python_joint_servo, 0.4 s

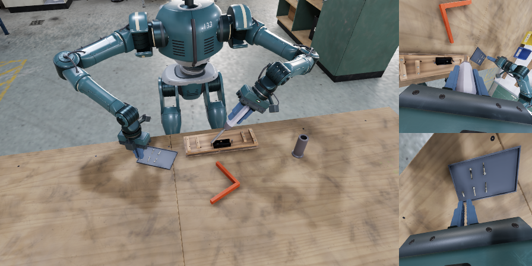R joints 89 56 -109 104 -95 71 -107, 442 -276 43, 0 1 -100, 42 91 1, 7. L joints 73 43 -63 98 -77 78 51, 482 95 216, 0 -60 -80, 0 -80 60, 29. Torso joints 344. Base. Camera 1138 -128 819, -70 10 -70, 16 99 -2
right.servo_j([1.560, 0.981, -1.904, 1.809, -1.652, 1.233, -1.863])
right.gripper.move(0.007)
left.servo_j([1.280, 0.754, -1.097, 1.702, -1.345, 1.355, 0.884])
left.gripper.move(0.029)
torso.move(0.344)
base.move(0.000, 0.000, 0.000)

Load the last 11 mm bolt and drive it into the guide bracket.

right.servo_j([1.555, 0.974, -1.908, 1.803, -1.665, 1.232, -1.866])
right.gripper.move(0.009)
left.servo_j([1.280, 0.754, -1.096, 1.702, -1.344, 1.355, 0.884])
left.gripper.move(0.000)
